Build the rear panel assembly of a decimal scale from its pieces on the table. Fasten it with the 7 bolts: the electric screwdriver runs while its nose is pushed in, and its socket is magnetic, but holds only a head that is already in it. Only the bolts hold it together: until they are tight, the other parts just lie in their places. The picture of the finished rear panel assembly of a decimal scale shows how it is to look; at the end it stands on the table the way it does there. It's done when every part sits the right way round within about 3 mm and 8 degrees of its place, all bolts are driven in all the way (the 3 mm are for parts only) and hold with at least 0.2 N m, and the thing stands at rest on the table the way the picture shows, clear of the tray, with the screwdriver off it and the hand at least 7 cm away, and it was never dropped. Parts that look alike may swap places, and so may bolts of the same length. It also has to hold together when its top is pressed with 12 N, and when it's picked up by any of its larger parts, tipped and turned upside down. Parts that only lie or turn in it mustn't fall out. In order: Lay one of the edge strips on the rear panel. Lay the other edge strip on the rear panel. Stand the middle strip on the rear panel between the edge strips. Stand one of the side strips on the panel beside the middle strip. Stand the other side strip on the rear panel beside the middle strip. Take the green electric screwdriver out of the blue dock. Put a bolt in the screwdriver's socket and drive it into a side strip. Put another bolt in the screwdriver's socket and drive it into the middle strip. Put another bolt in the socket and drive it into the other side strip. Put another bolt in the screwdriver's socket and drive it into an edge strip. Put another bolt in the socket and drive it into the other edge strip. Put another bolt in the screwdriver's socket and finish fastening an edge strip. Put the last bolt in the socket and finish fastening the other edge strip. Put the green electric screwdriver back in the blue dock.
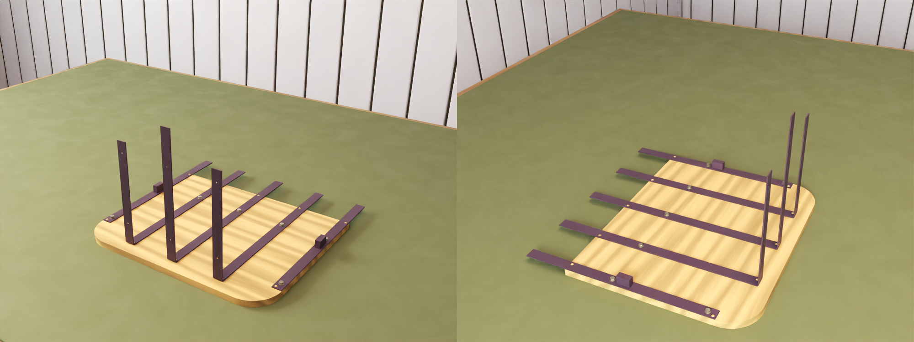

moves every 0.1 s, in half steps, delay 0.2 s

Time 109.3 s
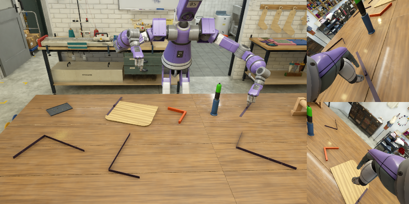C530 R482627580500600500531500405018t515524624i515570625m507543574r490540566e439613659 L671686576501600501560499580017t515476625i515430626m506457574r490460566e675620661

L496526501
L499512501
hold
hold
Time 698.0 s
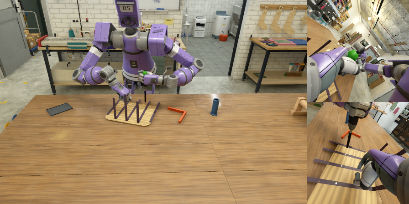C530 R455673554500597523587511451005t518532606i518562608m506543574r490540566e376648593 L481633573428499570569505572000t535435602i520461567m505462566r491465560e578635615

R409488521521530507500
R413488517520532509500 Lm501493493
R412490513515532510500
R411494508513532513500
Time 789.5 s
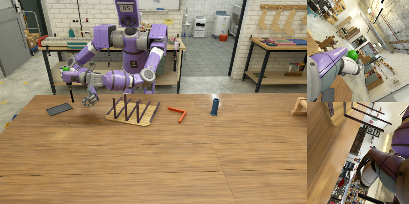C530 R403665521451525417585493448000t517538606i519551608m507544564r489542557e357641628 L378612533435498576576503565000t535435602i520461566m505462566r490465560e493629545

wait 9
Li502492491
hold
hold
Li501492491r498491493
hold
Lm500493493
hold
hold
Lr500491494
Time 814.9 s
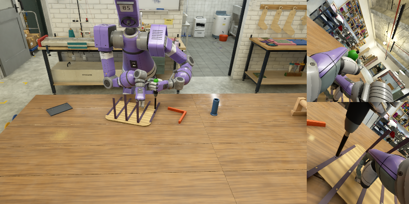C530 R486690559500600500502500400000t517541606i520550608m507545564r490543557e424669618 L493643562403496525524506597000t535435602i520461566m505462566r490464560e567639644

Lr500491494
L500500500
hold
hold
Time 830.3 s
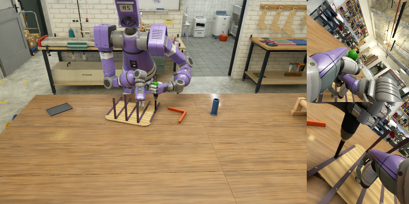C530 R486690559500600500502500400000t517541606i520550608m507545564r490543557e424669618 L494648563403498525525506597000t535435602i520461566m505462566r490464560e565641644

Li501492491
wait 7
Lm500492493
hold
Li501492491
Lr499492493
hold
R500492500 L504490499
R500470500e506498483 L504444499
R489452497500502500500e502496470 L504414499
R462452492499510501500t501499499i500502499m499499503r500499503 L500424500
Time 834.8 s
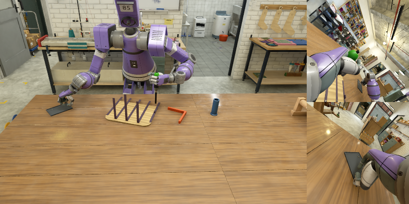C530 R357688556493600502401493508005t517533606i518562608m506543574r490540566e388664626 L494632562403496525524505597000t535435602i520461566m505462566r490464560e570635644

R433508517499536504500
R440508516499530504500e485492484 Lr499491493
R450504512500526503500
R464502509500520500500 Lm500493493
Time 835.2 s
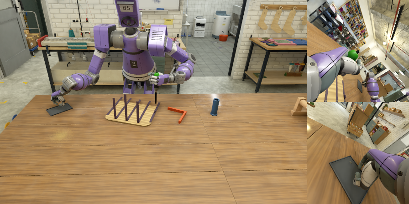C530 R343690560492600504406492534005t517533606i518562608m506543574r490540566e386663622 L494632562403496525524505597000t535435602i520461566m505462566r490464560e570635644

R477502505500512500500
hold
hold
R500500500
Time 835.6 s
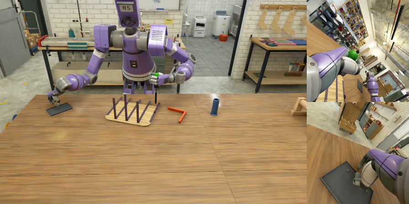C530 R336691562493600505412491546005t517533606i518562608m506543574r490540566e384662618 L494632562403496525524505597000t535435602i520461566m505462566r490464560e570635644

hold
hold
hold
Li501492492
hold
hold
hold
hold
hold
hold
Lm500492494
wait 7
Li501492491
hold
hold
hold
Lr499491494
Lm500493493
hold
R499502496500502500500
R490506484499504501500
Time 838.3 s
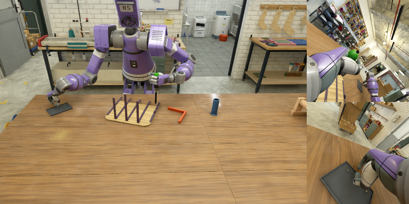C530 R336691562492600505411491546005t517533606i518562608m506543574r490540566e384662618 L494632562403496525524505597000t535435602i520461566m506462566r490464560e570635644

R486510474499506501500
R485516470500508500500
R488518473500506500500
R493520484
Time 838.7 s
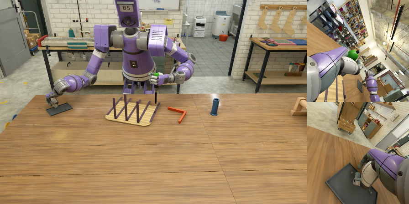C530 R334692558492600504413491549005t517533606i518562608m506543574r490540566e384661615 L494632562403496525524505597000t535435602i520461566m506462566r490464560e570635644

R499520496
hold
R499504501
hold
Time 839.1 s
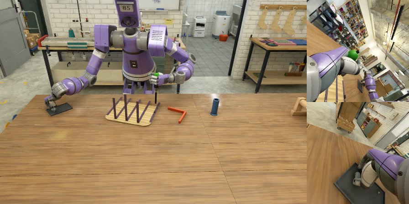C530 R332696555492600505414491550005t517533606i518562608m506543574r490540566e384661610 L494632562403496525524505597000t535435602i520461566m506462566r490464560e570635644

R500500500 Lr499491493
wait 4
R500502500
R500504500
R500504500
R500504500
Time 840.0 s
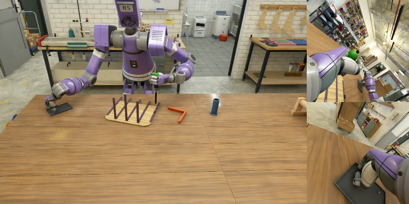C530 R332697555492600504414491550005t517533606i518562608m506543574r490540566e384661611 L494632562403496525524505597000t535435602i520461566m506462566r490464560e570635644

R500500500 Lm499492494
Rt500499501
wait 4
Lm500493493
hold
hold
hold
R499502501t500499501 Lr500491493
R499504501t500500501i500499500 Lm501492493
Rt500505500i500495500
hold
Ri501495500
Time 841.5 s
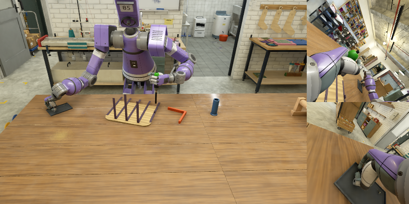C530 R332697555492600504414491550005t517532606i518562608m506543574r490540566e385661611 L494632562403496525524505597000t535435602i520461566m505462566r491464560e570635644

Ri501495500
Ri501495500
Rt500501500i500495499
Rt500502500 Lm499492494r499491494
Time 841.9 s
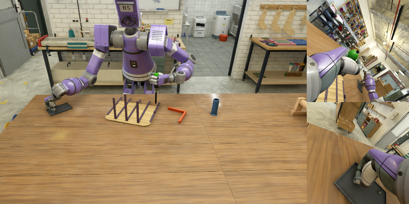C530 R332697555492600504414491550000t517538606i519555608m506543574r490540566e385661611 L494632562403496525524505597000t535435602i520461566m506462566r491465560e570635644

Rt500504500i500498500
Rt500499500i500499500
Rt501501499i501497498m500500499r500500499
Rt501503498i501495497m500500497r500500497
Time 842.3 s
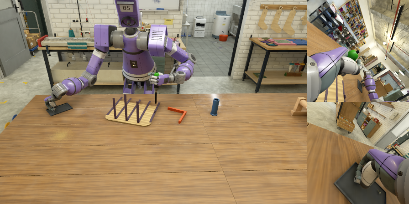C530 R332697555492600504414491550000t517539606i519552608m506543574r490540566e385661611 L494632562403496525524505597000t535435602i520461566m505462566r491464560e570635644

hold
Rm500500497r500500497
R500500500m500500497r500500497 Li500493490
R500492500m500500497r500500497 Lm500493493
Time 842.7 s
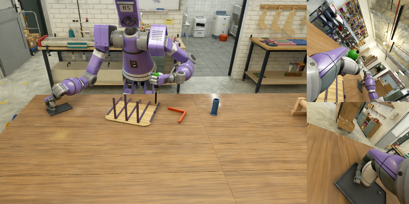C530 R332697555492600504414491550000t518539606i519551608m506544572r490540564e385661611 L494632562403496525524505597000t535435602i520461566m505462566r491464560e570635644

R500484500m500500497r500500497 Lr499491493
R500480500m500500497r500501497
R500484500m500500497 Li501492491
Rm500500497r500501498
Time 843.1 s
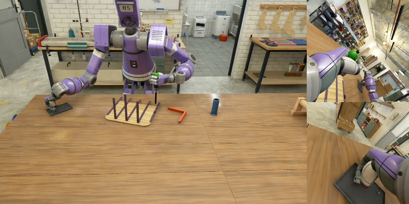C530 R332695555492600504414491550000t518539606i519551608m506544568r490540560e384661611 L494632562403496525524505597000t535435602i520461566m505462566r490464560e570635644

Rm500501498r500501499
Rm500501498r500501499
Rt500504498r500501499
hold
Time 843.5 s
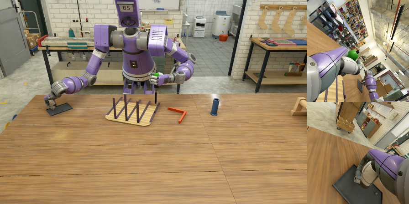C530 R332693555492600504414491550000t518539606i519551608m507544564r490542557e384660610 L494632562403496525524505597000t535435602i520461566m505462566r490465560e570635644

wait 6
Lm501492494
hold
hold
hold
Lm500492494
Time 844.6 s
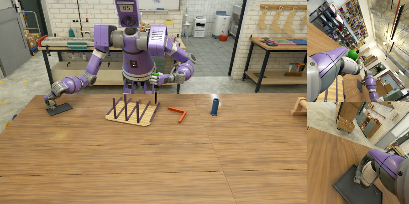C530 R332693555492600504414491550000t518539606i519551608m507545563r490542556e384660610 L494632562403496525524505597000t535435602i520461566m506462566r490465560e570635644

R500498500
Lr499491494
Li501492492
hold
Lm499493493
hold
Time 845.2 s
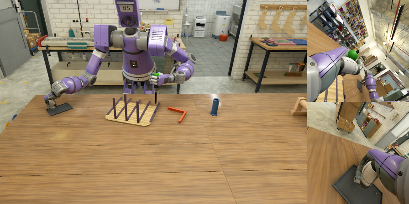C530 R332693555492600504414491550000t518539606i519551608m507545563r490542556e384660610 L494632562403496525524505597000t535435602i520461566m506462566r490464560e570635644

hold
Li501492491
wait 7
Lr499491493
hold
hold
Lm500492494
hold
hold
hold
Lm501493493
hold
hold
Lr500491493
L494496491497500497500
R500496500 L488488479492502494500
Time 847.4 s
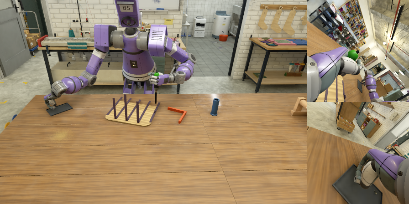C530 R332693555492600504414491550000t518539606i519551608m507545563r490542556e384660610 L494632562403496525524505597000t535435602i520461566m506462566r490464560e570635644

R500492500 L478480460485502490500m499492494
R500488500 L470474443479502484500
R500486500500498500500 L460470430473504481500
R500484500500494500500 L456466423471504478500
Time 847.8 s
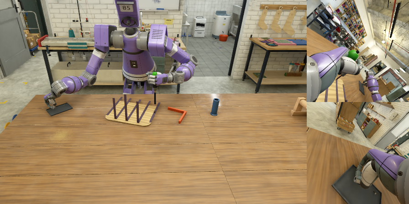C530 R332692555492600504414491550000t518539606i519551608m507545563r490542556e384660610 L491630556403503526526512596000t535435602i520461566m506462566r491464560e572636637

R503484500500492500500 L452464421468504478500e531470362
R504484501500492500500 L452466424468502478500
R504486501500490500500 L452468427466502477500r499491493
R503486500499488499500 L455472430465502478500m500493493
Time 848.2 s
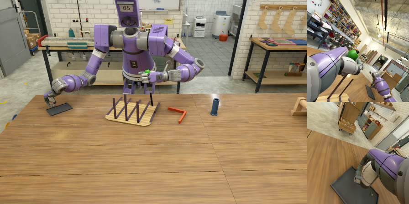C530 R333689555492600504412491547000t518539606i519551608m507545563r490542556e383660611 L481624541406522527533528590000t535435602i520461566m505462566r491464560e579634610

R504486499497486500500 L454474433465502478500
R504488499497484500500 L456476437466504480500
R506490500500484500500 L457478441465504478500r499491494
R504488501500482500500 L457480447465504478500
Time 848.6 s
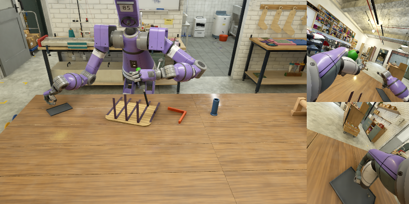C530 R334686555491600502408491538000t518539606i519551608m507545563r490542556e382660614 L471619526412542522541543581000t535435602i520461566m505462566r491465560e577629586

R506490500497480500500 L460484453465504481500
R506490500497478500500 L460484455464504480500
R506492500497478500500 L460486458464504480500
R506492500497478500500 L462488461465504481500
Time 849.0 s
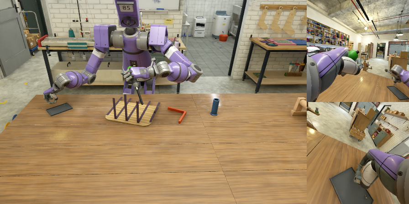C530 R335683555491600500404491525000t518539606i519551608m507545563r490542556e381660618 L462616515420558513551555566000t535435602i520461566m505462566r490464560e568630570

R506494500497476500500 L464490465465504481500
R506494500497474500500e487494535 L464490468465504481500
R507494502497472500500 L464492471465506481500
R506494503497472500500 L466496474465506481500
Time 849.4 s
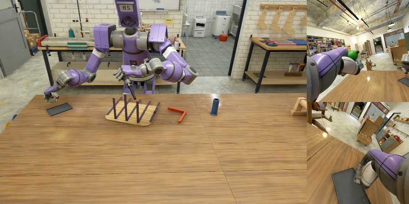C530 R336682555491600497401492508000t518539606i519551608m507545563r490542556e380660624 L455615506429570500561562549000t535435602i520461566m505462566r490464560e558629559

R507496502497472500500 L468496475465506481500
R506496500497472500500 L469496477466506482500
R506496500496470501500 L471496478466506482500
R506496500496470501500 L473498481466506482500
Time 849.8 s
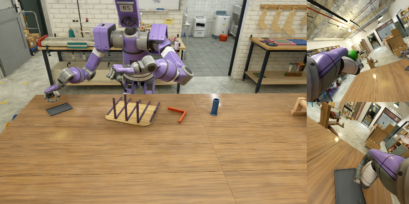C530 R338681555492599493401491487000t518539606i519551608m507545563r490542556e377659632 L448615500438577484571563530000t535435602i520461566m505462566r490464560e550626551

R507496502497470500500 L473500484468506484500m500492494
R507496502497470500500 L475500485468504484500i501493490
R506498500497472500500 L475500488468506484500
R506498500497470500500 L475500488469506485500
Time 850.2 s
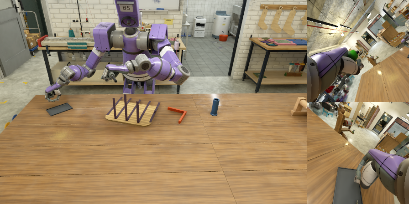C530 R339680555493599490407490466000t518539606i519551608m507545563r490542556e376657639 L442615495447578468580559512000t535435602i520461566m505462566r490464560e544624547

R504498499497470500500e482478534 L476504490471506487500
R506498500497470500500 L479504490469506485500r498491493
R504498501496470501500 L478504491471506484500i500492491
R504498501496472501500 L479502493472504485500
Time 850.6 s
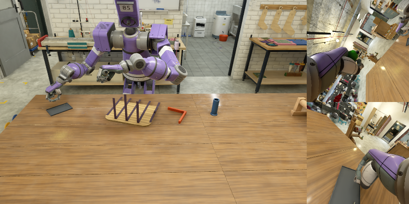C530 R340679554495599487417489446000t518539606i519551608m507545563r490542556e373653646 L437616492453575453586551495000t535435602i520461566m505462566r490464560e539622544

R506498500497472500500 L479504493472506485500
R506500500497472500500 L480504491472506485500
R506500500497470500500 L480506491471506487500r500491493
R504498501497470500500 L480506494471506487500e490490493
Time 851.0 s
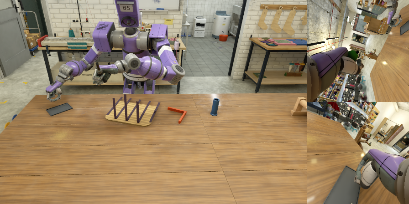C530 R342679554498599484430487430000t517539606i519551608m507545563r490542556e370648653 L433617489458568439590539481000t535435602i520461566m505462566r490465560e535621542

R506498500496470501500 L479506495472506485500i501492491
R506498500496470501500 L480506494472506485500m500493493
R506498500497470500500 L480506494472506485500
R506498500499472501500 L479506493472506485500
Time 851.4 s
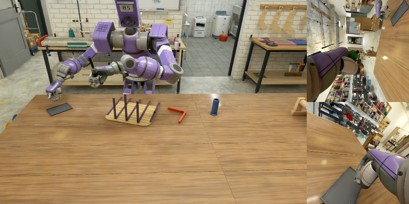C530 R343679554501598481447485416000t517539606i519551608m507545563r490542556e366642657 L429618487462558428592524471000t535435602i520461566m505462566r490464560e533619540

R506498500497472503500 L479506493472506485500
R507500499496470501500 L480506491472508485500r499491494
R507500499496470501500 L480506494472508485500
R507498499497470503500 L479506493472506485500
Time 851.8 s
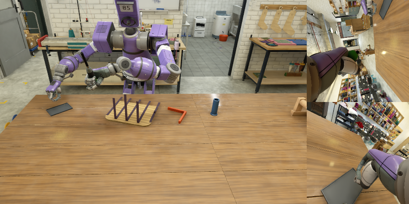C530 R344678554504598480467482407000t517539606i519551608m507545563r490542556e361635660 L424619484464545418593507463000t535435602i520461566m505462566r490465560e529618539

R507498499497470503500 L479508493471506484500
R507498499497472503500 L480506491471508484500
R510498499496472504500 L479506493471508484500
R510496499496470504500 L478508491471506484500
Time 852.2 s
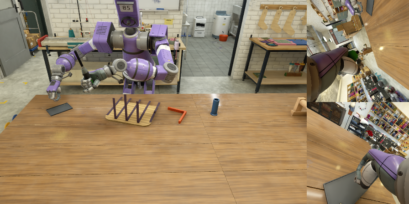C530 R346678554506598479489480403000t517539606i519551608m507545563r490542556e356627660 L420620482464531412590487458000t535435602i520461566m505462566r490464560e526617538

R509496497496470504500 L478508491471508484500m500492494
R510498496496472504500 L479504493471508484500
R513498496496472507500 L480504491469508483500
R514496497496470507500 L478506491469508483500
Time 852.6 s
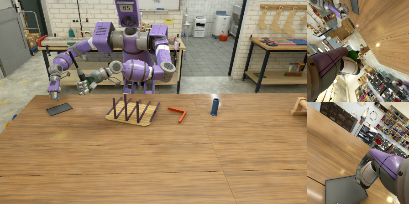C530 R348677553507597477510477403000t517539606i519551608m507545563r490542556e352622658 L415621480461515409585467458000t535435602i520461566m505462566r490464560e522615537

R511496497496470507500 L478506491471508481500
R513496496496472507500 L477506494471508481500
R514496495494472508500e497504489 L476504495469508483500
R516498496494474508500 L479504495471508481500
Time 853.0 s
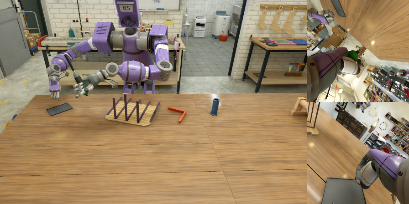C530 R351677552507597476532475409000t517539606i519551608m507545563r490542556e352623656 L410622478457499410577447464000t535435602i520461566m505462566r490464560e518614536

R516498496493474510500 L479504495471508481500i501492492
R516496496493476510500 L479504495471508481500
R517494495493476510500 L479504495469508480500
R517496495491478511500 L482500495471508478500
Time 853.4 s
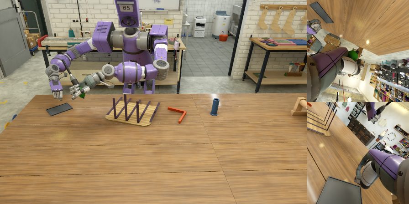C530 R354676551505596472551474418000t517539606i519551608m507545563r490542556e352624653 L405622477450484415566429474000t535435602i520461566m506462566r490464560e514612536

R517496495491480511500 L483500497471508478500
R517496495491480511500 L482500498472508480500
R519494493490480513500 L482500501471508478500m500493493
R519494493487482513500 L486498500471508478500
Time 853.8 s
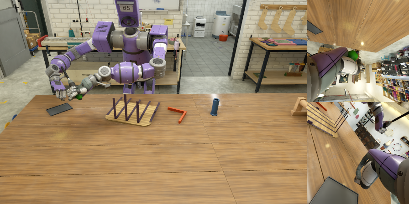C530 R357675550502595467566474429000t517539606i519551608m507545563r490542556e352626652 L401622476442474423552416489000t535435602i520461566m506462566r490464560e510609535

R520494492487484513500 L487498501472508477500i501492491
R520494492488484514500 L489496503472508477500
R520494492487484515500e500498500 L489496503472508477500
R519494493486486514500 L489496503473508478500r500491493
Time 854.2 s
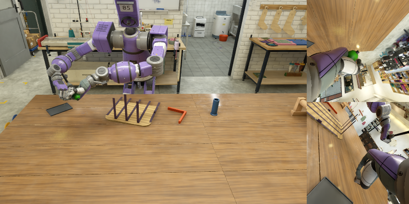C530 R361674548498591459577475441000t517539606i519551608m507545563r490542556e352627651 L397621476432468434537407506000t535435602i520461566m506462566r490464560e506606534

R521494493486486514500 L489494505473508478500
R523494492487486515500 L490494507472508477500
R523494492487486515500 L491494506471506475500
R523494492488486514500 L491494506472506477500
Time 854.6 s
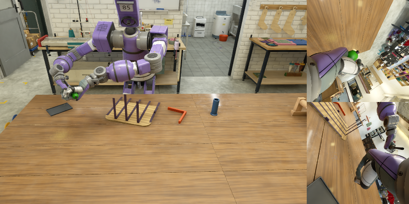C530 R365672546493586450585479452000t517539606i519551608m507545563r490542556e353628651 L394620478423467445523406525000t535435602i520461566m506462566r491464560e504601534

R527492491488484514500 L489496508474508476500
R528492489488482517500 L489496508474508476500r499491493
R531490489490480518500 L490496507471508475500
R534488489491478517500 L489498508472508477500
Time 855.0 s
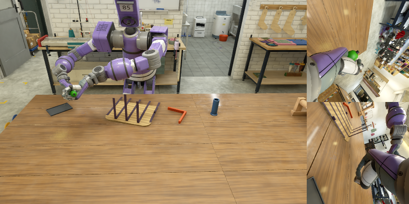C530 R370671543490580442592485464000t517539606i519551608m507545563r490542556e353629651 L391619480415471457508411544000t535435602i520461566m506462566r491464560e501596534

R541486488494478517500 L487498510473506478500
R544486485497478517500 L488500511475506480500
R534488489498482513500 L491498508482504484500
hold
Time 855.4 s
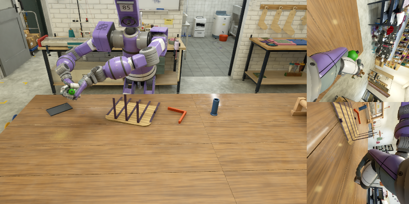C530 R378668540489576436598496479000t517539606i519551608m507545563r490542556e351627647 L389619482408477467497422562000t535435602i520461566m506462566r491464560e498592534

Lr499491493
hold
hold
hold
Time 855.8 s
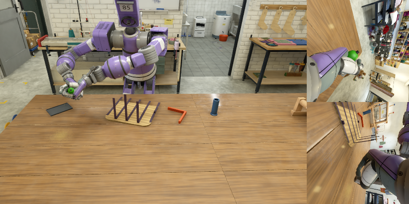C530 R381667539490575435599500485000t517539606i519551608m507545563r490542556e349625644 L388619483407480470494426567000t535435602i520461566m506462566r490464560e497591535

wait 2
R513496496501494504500 L497502503496502496500
R531490489503484511500 L494504508489504491500r498491493
R545484487505478514500 L490504513486504488500
R551482487510478516500 L490506513487502490500
